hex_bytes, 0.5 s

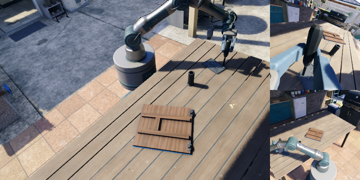R 459 840 1073, -32 37 -87, -94 0 35, 29. Base. Camera 1770, -11 72 69, 99 15 0

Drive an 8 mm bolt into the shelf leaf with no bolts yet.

7DC93583757C62E949FFF800800800
